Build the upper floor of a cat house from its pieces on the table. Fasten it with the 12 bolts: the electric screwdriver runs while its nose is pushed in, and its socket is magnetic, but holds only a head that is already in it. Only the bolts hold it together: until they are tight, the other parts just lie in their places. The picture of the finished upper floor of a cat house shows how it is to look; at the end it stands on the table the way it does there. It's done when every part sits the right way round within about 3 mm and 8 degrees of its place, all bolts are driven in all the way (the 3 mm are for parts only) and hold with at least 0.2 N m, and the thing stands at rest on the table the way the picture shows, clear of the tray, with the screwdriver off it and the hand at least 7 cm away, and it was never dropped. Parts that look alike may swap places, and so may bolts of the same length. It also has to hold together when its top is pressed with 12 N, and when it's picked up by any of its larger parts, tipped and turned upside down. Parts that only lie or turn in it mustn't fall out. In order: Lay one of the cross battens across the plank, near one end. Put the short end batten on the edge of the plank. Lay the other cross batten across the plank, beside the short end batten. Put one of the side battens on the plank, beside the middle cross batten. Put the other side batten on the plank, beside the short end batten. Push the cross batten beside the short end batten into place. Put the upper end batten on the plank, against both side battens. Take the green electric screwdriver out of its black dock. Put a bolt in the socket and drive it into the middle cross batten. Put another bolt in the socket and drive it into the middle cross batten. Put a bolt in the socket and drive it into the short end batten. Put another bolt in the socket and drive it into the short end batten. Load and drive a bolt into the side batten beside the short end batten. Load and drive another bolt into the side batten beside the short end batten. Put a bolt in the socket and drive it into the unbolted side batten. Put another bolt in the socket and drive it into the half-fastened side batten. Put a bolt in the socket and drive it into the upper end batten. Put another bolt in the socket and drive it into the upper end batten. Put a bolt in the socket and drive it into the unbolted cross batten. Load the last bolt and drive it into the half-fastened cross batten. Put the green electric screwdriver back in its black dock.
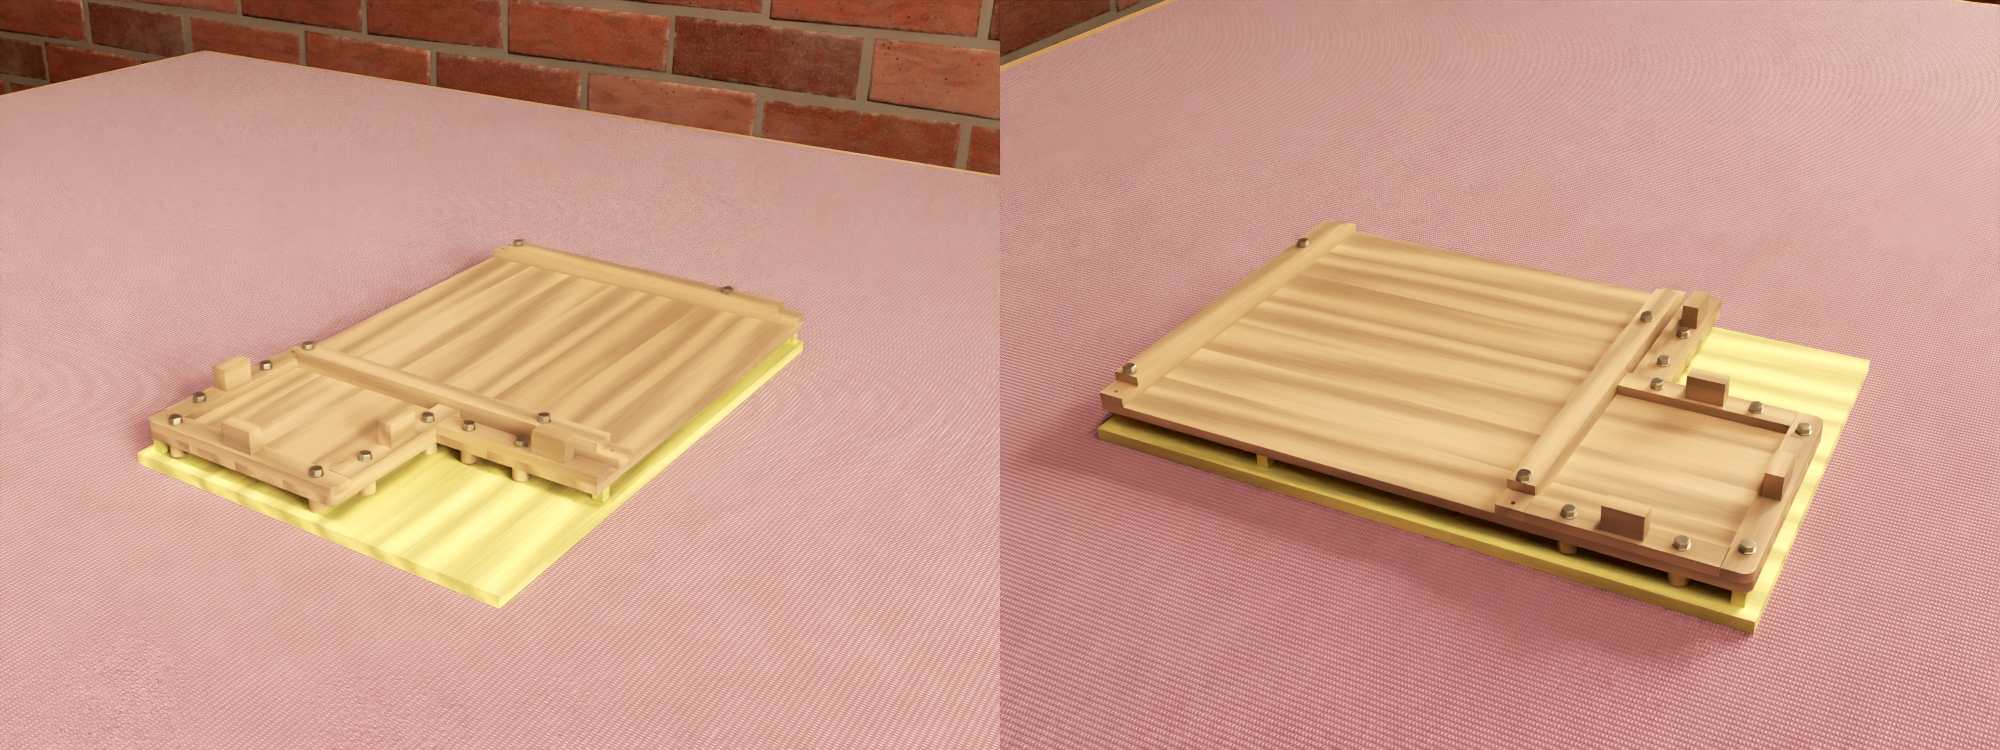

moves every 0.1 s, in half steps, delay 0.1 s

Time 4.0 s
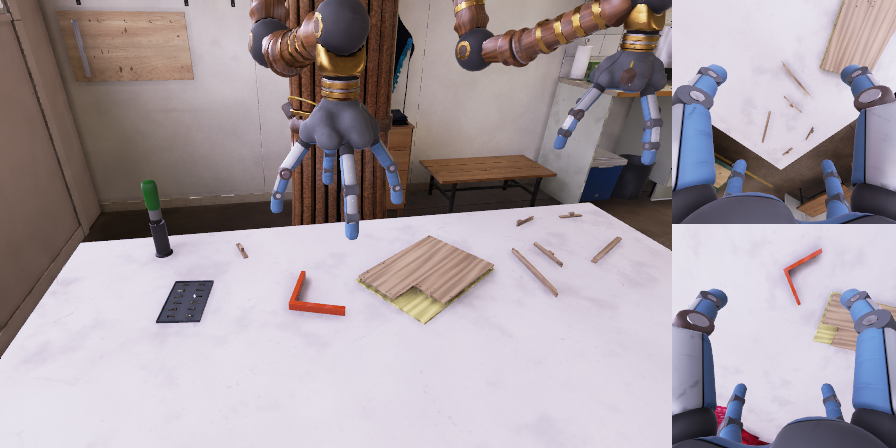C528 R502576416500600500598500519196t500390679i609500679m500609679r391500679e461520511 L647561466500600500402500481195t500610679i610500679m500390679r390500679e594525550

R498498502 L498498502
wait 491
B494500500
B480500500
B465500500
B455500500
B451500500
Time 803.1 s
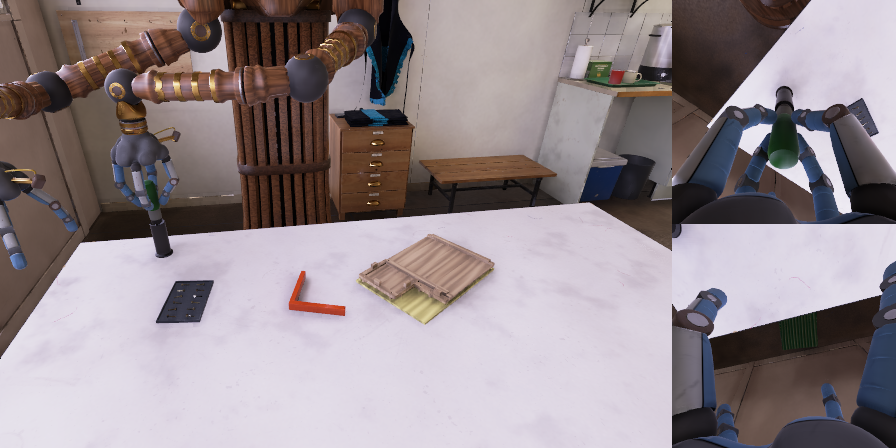C528 R326614438500600500425500434196t500390679i646500657m500609679r354500658e303554539 L379613491500600500598500519035t500529679i528501680m500474680r474500680e483537503

Lt500476487i465499480m500530481r530499481
Lt500470482i458499471m500539472r540500472
Li459500471m500539472
L500496502
Lr538500473
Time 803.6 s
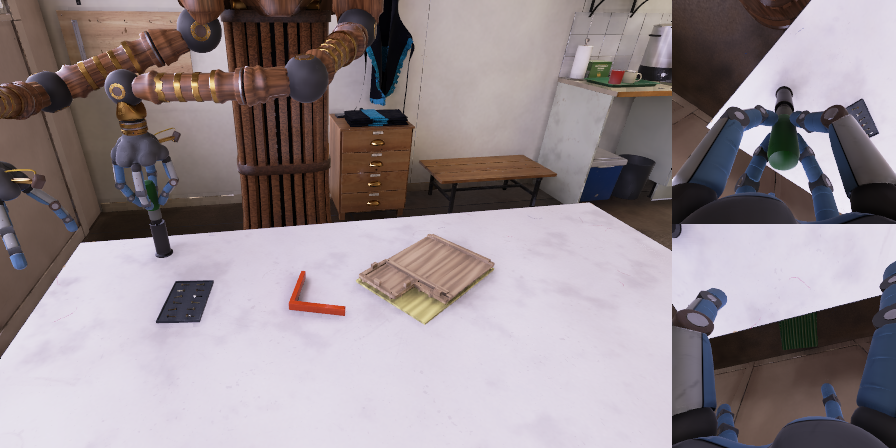C528 R326614438500600500425500434196t500390679i646500657m500609679r354500658e303554539 L379613491500600500598500519030t500525678i525500678m500476678r476500678e483537503

Lt500473483
hold
hold
Lr538501473
hold
hold
hold
hold
hold
hold
hold
hold
Lr538502473
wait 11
Li459499472
hold
hold
hold
hold
hold
hold
hold
hold
hold
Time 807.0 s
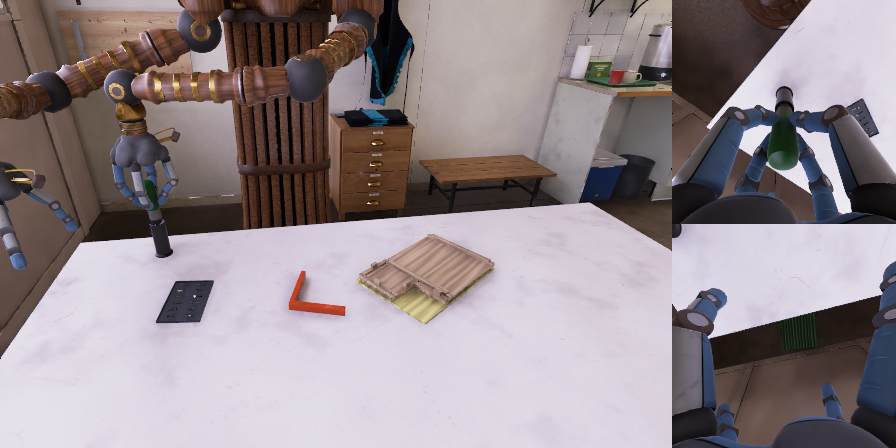C528 R326614438500600500425500434196t500390679i646500657m500609679r354500658e303554539 L379613491500600500598499519030t500525678i525500678m500476678r476500678e483537504

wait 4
Lt501473483
Lt501473483
Lt501473483
Lt501473483r538502473
Lt501473483m500539471
Lt501473483
Lt501473484
Lt501473484
hold
hold
Lm500539472
Lt501473484
Lt501473484
Lt501473484
Lt501473484
Lt501473484
Lt501473484
Lt501473484
Lt501473484
Lt501473484
R502498504500498500500t500505500m500497500 L502494502t501473484
R508500503500490500500t500511500m500491500 L502490502t501473484
R517502504500478500500t500512500m500489500 L500484502t501473483r538503473
R528504503500464500500t500510500m500489500 L500470502t501473483e494482497
R537506504500450500500t500507500m500490500e502496486 L502456502t501473483
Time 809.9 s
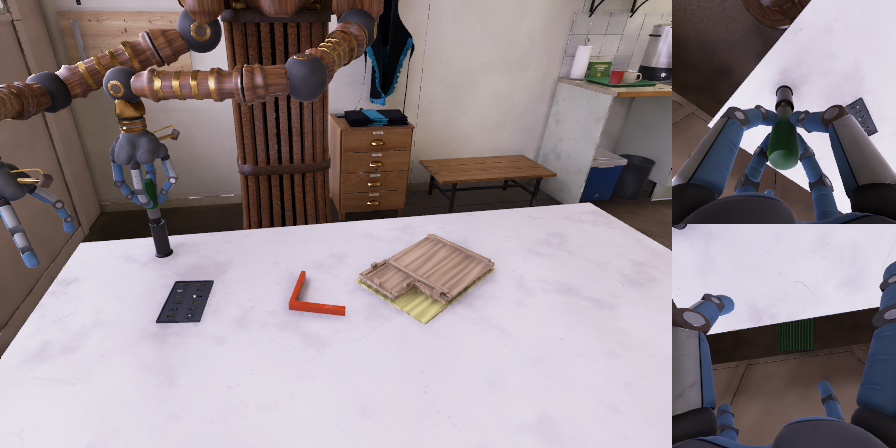C528 R329615438500600500434500425177t500402679i646500657m500599679r354500658e303554539 L379611491500600500598500519030t500525678i525500678m500476678r476500678e483537503

R545508505500438500500t500505500m500489500 L504440502t501473483
R551506507500432500500t500505500m500489500 L504426504t501473483
R555510506500428500500t500506500m500489500e506492481 L504420504t501473483
R555512504500426500500t500507500m500489500 L508416503t501473483
R551512505500428500500t500508500m500489500 L518424500500500500500t501473483r538502474e510462495
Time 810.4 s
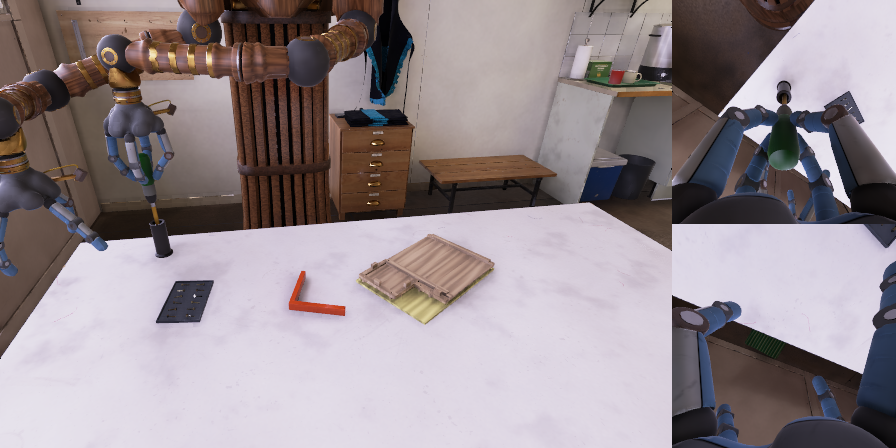C528 R342618439500600500492500400151t500412679i646500657m500582679r354500658e304552536 L380593491500600500598500519030t500525678i525500678m500476678r476500678e484528502

R549514505500430498500t500508500m500489500 L532436497500500502500t501473483
R551516503500432498500t500508500m500489500 L556448494500500502500t501473483
R553516504500432500500t500508500m500488500e509496475 L575458490500498504500t501473483e571486482
R553514504500432500500t500508500m500488500 L589464486500498504500t501473483
R551512505500432500500t500508500m500488500 L599468483500500504500t501473483
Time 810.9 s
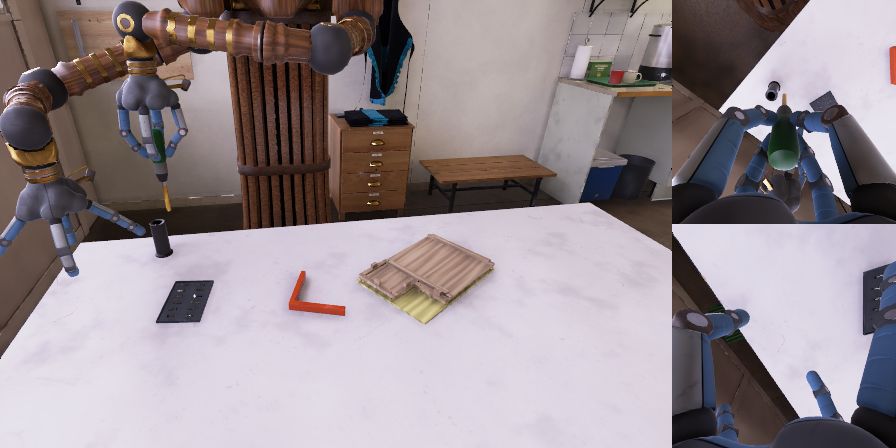C528 R356623439500600500558500418121t500425679i646500657m500565679r354500658e306551532 L393578488497600499598503520030t500525678i525500678m500476678r476500678e497521498

R547510505500430500500t500510500m500487500e514490476 L601472481501500506500t501473483e600498491
R549510505500430500500t500512500m500487500 L603474481t501473483
R553512504500428500500t500512500m500487495 L601474485500500504500t501473483
R555514506500426500500t500512500m500487490e517494470 L601476489501498506500t501473483e599504508
R553510504500428498500t500513500m500489489 L603474489500498504500t501473483
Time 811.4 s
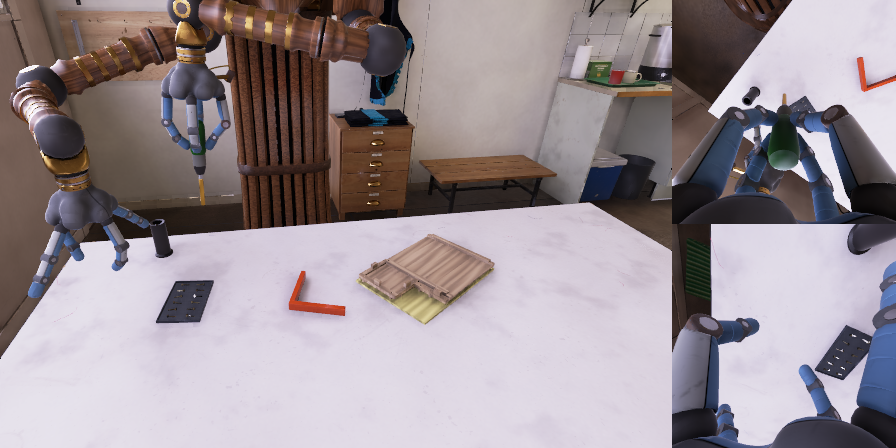C528 R370627440500600500597500475084t500442679i646500657m500545676r354500658e309549525 L421571483491600499597509520029t500525678i525500678m500476678r476500678e526521496

R549508505500432498500t500513497m500489489 L603474487500500504500t501473483
R549510505500432500500t500513491m500489493e519490470 L601476483500500504500t501473483e593504522
R551512507500432500500t500511488m500490496 L601480481500498504500t501473483
R553510506500432500500t500511487m500493498 L599478481500498504500t501473483
R551512507500430500500t500511492m500494499 L599478483500500504500t501473483e582504533
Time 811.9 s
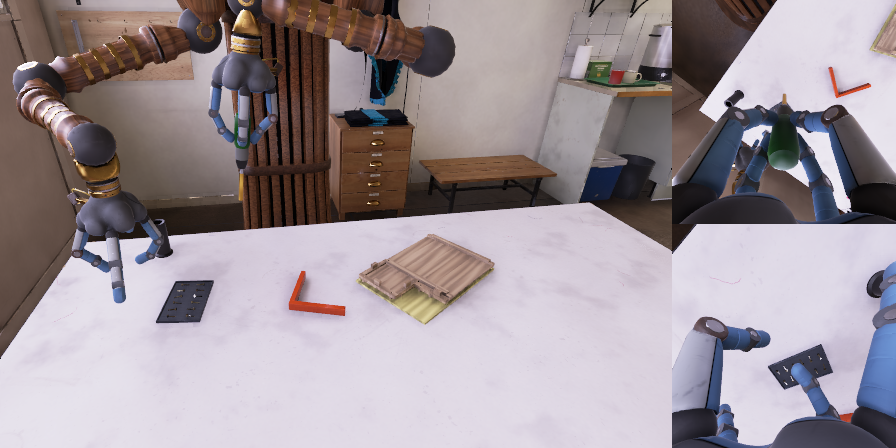C528 R384631441500600501591500542046t500463668i646500657m500528663r354500658e313546518 L449566478486599498597514522029t500525678i525500678m500476678r476500678e554522503

R549512505500430498500t500508497m500495500e523492469 L599476485498500504500t501473483
R547512505500432498500t500506499 L599474489498498504500t501473483
R547512505498432500500t500504500m500498500 L598476492498498504500t501473483
R549514505498432500500t500504500 L595480490t501473483
R549514505500434500500t500504500e531494467 L589480488500500502500t501473483e559504542
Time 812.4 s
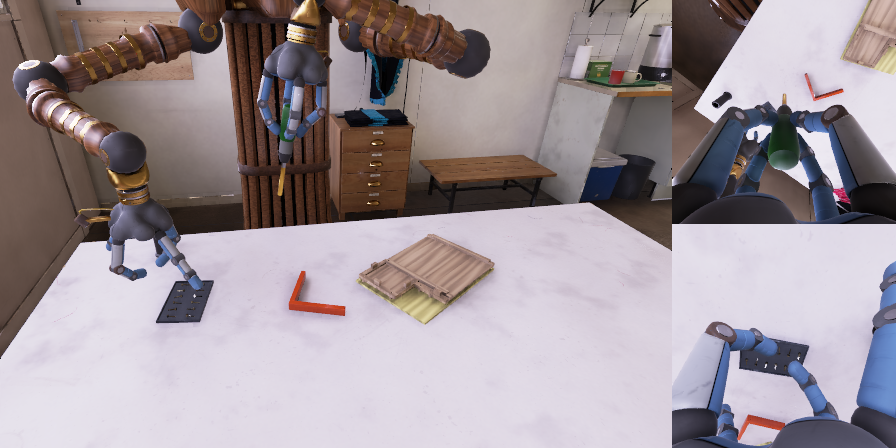C528 R396635442500600501549500587029t500474663i646500657m500522663r354500658e320544510 L474560474482598496596519522029t500525678i525500678m500476678r476500678e578524514

R553518506500438500500t500502499i499500501m500497498r501500501 L575482490498500504500t501473483
R561526504500448498500t500502500i501500500m500500499r500500499 L553484492t501473483
R567534503500464498500m500501500 L532488495500498500500t501473483
R565538505498482500500m500501501 L514492497t501473483
R557538506498494500500i499500501r497500497e547522471 Lt501473483
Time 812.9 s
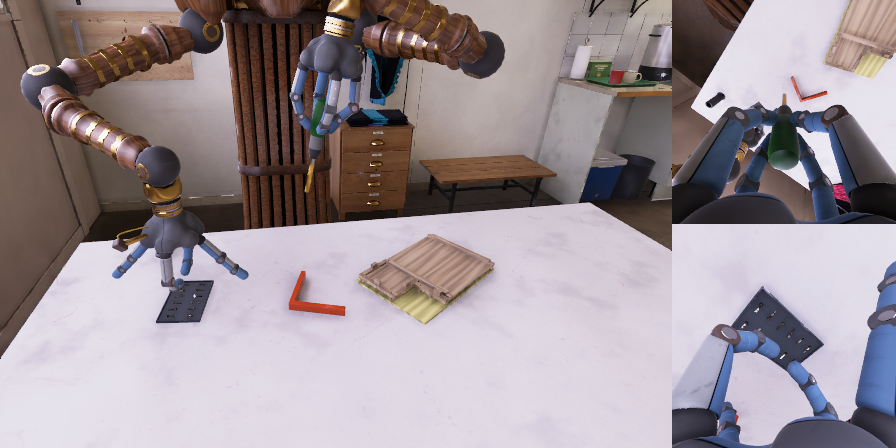C528 R414643442500600501496499600024t500478663i646500657m500522662r358500661e329545501 L492556471479598496595521523029t500525678i525500678m500476678r476500678e590525523

R543526504r497500497 Lt501473483
R526512503r497500497 Lt501473483i459500471
R512504503 Lt501473483
Rr497500497 Lt501473483
Rr494500495 Lt501473483
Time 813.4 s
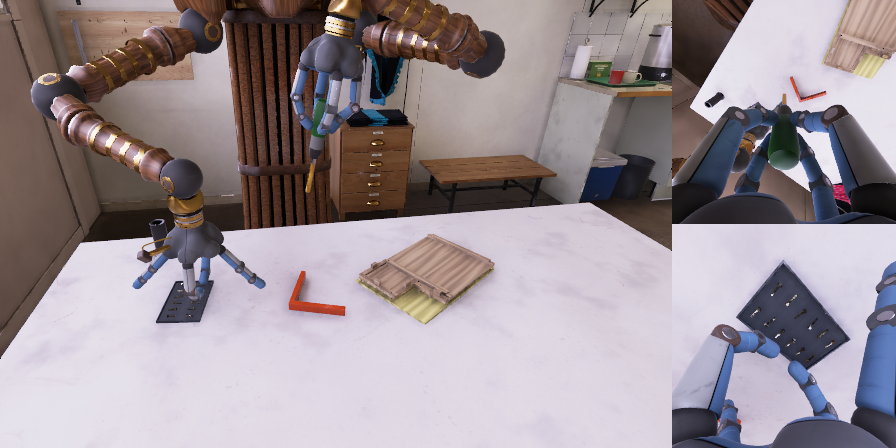C528 R422649443500600500495500600024t500478663i646500658m500522663r360500663e337549496 L492556471480598496595521523029t500525678i525501678m500476678r476500678e590525523

Lt501473483
Rr493500493 Lt501473483
Rr497500497 Lt501472483
Rr498500498 L500496504t501472483
Lt501473483
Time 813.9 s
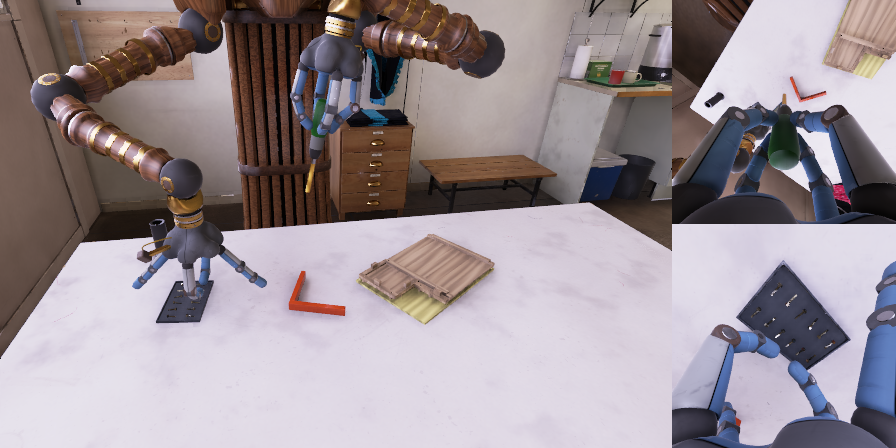C528 R422648443500600500495500600024t500478663i646500658m500522663r357500660e337549496 L492556471480598496595521523029t500525678i525501678m500476678r476500678e590525523

Rr496500496 Lt502473483
Lt502472483
Lt502472483
Rr497500497 Lt502472483
Lt502472483
Lt502472483
Rr497500497 Lt502472483
Lt502472483
Lt502472483
Rr497500497 Lt502472483i459499471
Lt502472483
Rr497500497 Lt502472483
Rr497500497 Lt502472483
Rr494500495 Lt502472483
Lt502472483
Rr495500496 Lt502472483
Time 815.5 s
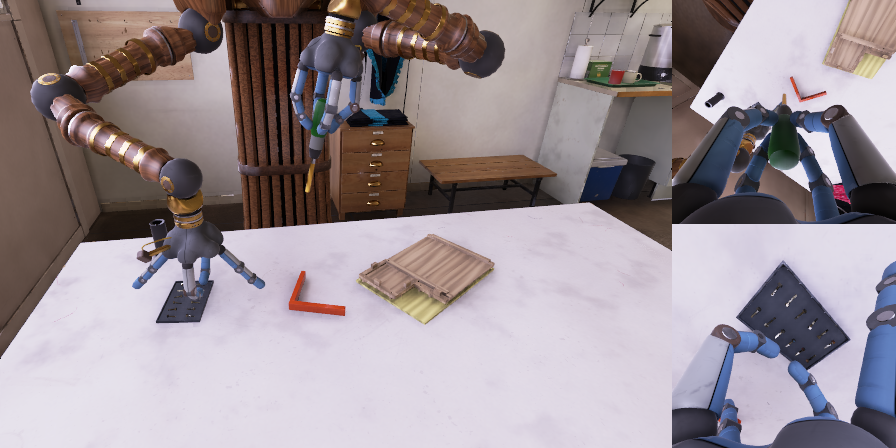C528 R422648443500600500495500600024t500478663i646500658m500522663r361500664e337549497 L492556471480598496595521523029t500525678i525500678m500476678r476500678e590525523

Rr497500497 Lt502472483
Lt502472483r537502474
Lt502472483
Lt502472483
Lt502472483
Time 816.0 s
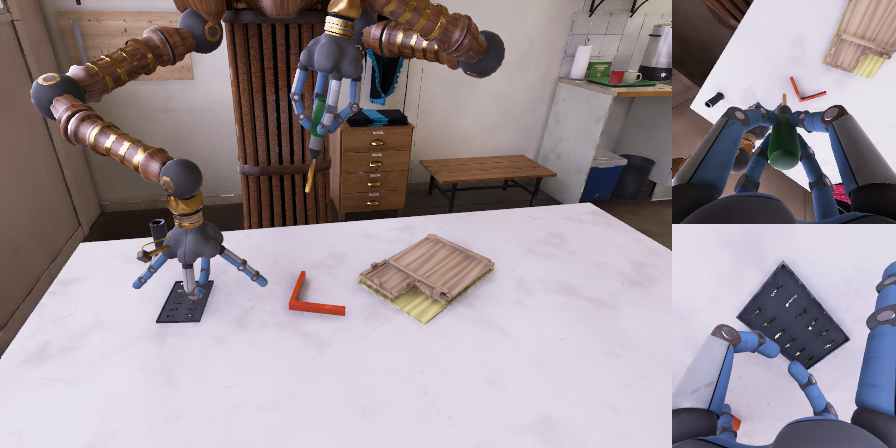C528 R422648443500600500495500600024t500478663i646500658m500522663r354500657e337549497 L492556471480598496595521523029t500525678i525500678m500476678r476500678e590525523

Lt502472483
Lt502472483
Lt502472483
Lt502472483
Lt502472483
Lt502472483
Lt502472483
Lt502472483
Lt502472483
Lt502472483
Lt502472483m500538473
Lt502472483
Lt502472483
Lt502472483
Lt502472483
Lt502472483
Lt502472483
Lt502472483
Lt502472483
Lt502472483
Lt502472483
Lt502472483
Lt502472483
Lt502472483
Lt502472483
Lt502472483
Lt502472483
Lt502472483
Lt502472483
Lt502472483
Lt502472483
Lt502472483
Lt502472483
Lt502472483
Lt502472483i458500471
Lt502472483
Lt502472482
Lt502472482
Lt502472482
Lt502472482
Lt502472483
Lt502472483
Lt502472482
Lt502472482
Lt502472482
Lt502472483r537502475
Lt502472483
Lt502472482
Lt502472482
Lt502472482
Lt502472482
Lt502472482
Lt502472482
Lt502472482i458499470
Lt502472482
Lt502472482
Lt502472482
Rt500504500m500496500 Lt502472482
Rt500505500m500495500 Lt502472482i458500470
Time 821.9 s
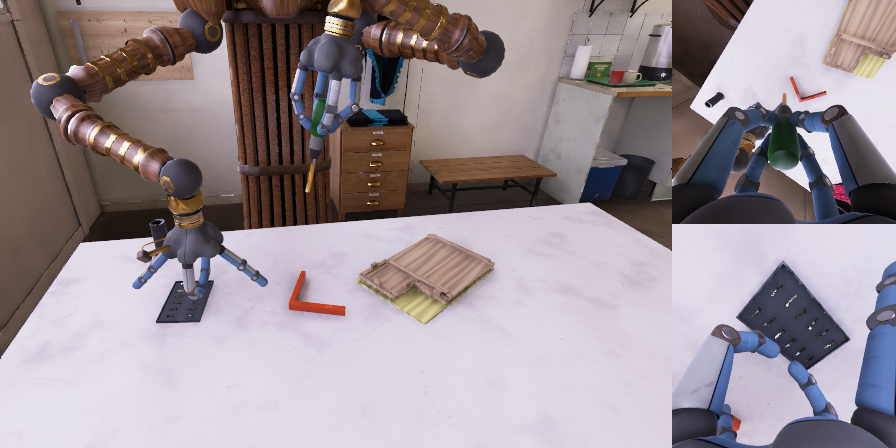C528 R422648443500600500495500600024t500478663i646500658m500522663r354500657e337549497 L492556471480598496595521523029t500525678i525500678m500476678r476500678e590525523

Rt500505500m500495500 Lt502472482
Rt500505500m500495500 Lt502472482
Rt500505500m500495500 Lt502472482
Rt500502498m500496497r501500501 Lt502472482
Rt500506496i497500503m500491494r506500505 Lt502472482
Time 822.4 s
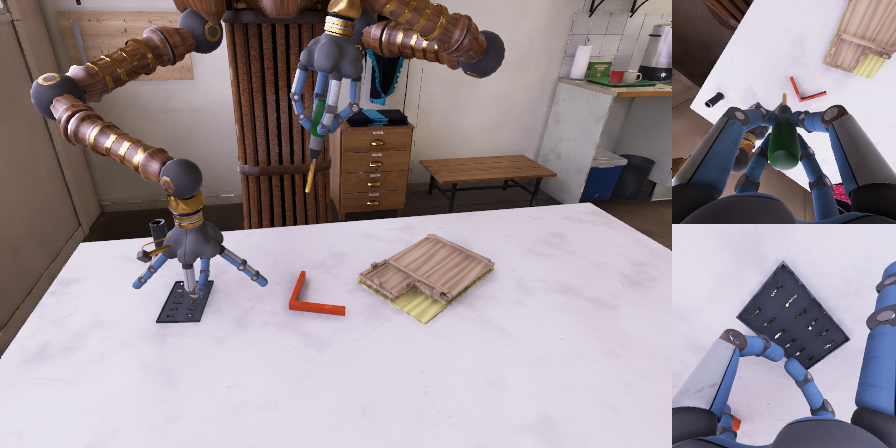C528 R422648443500600500495500600009t500486663i646500658m500515663r354500657e337549497 L492556471480598496595521523029t500525678i525500678m500476678r476500678e590525523

Rt500509493i493500506m500487490r507500506 Lt502472482
Rt500509494i491500508m500487491r508500506 Lt502472482
Rt500496504i496500503m500505505r501500500 Lt502472482
Rt500496504i506500494r493500494 Lt502472482
Ri506500495r492500494 Lt502472482
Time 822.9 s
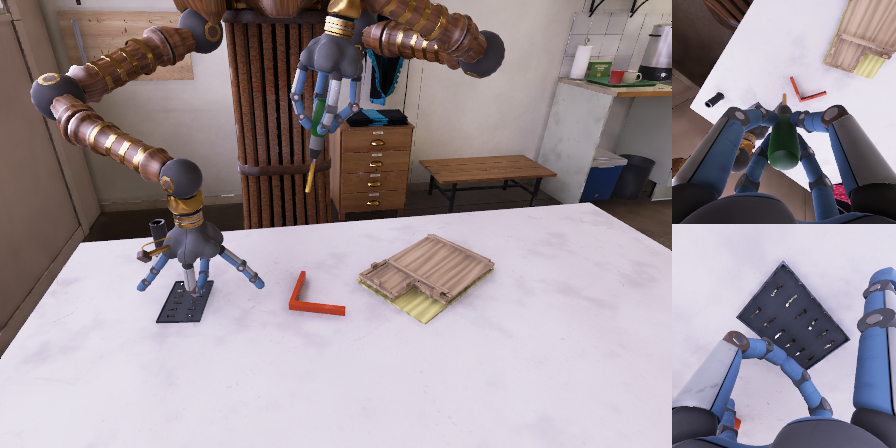C528 R422648443500600500495500600000t500490661i636500666m500509660r361500663e337549497 L492556471480598496595521523029t500525678i525500678m500476678r476500678e590525523

Ri506500495 Lt502472482
Rr499500499 Lt502472482
Ri505500496 Lt502472482
Lt502472482
Ri505500496 Lt502472482m501538473
Lt502472482
